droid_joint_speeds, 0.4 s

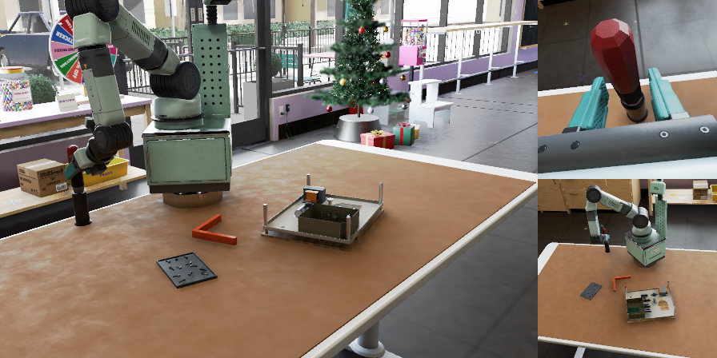R joints 34 48 13 131 -73 67 2, 190 -294 158, -56 -62 -55, -74 67 0, 50. Camera 1654 178 572, -95 4 -30, 5 100 -2

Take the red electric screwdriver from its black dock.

[0.01, 0.01, -0.01, 0.00, -0.02, -0.01, 0.01, 0.89]
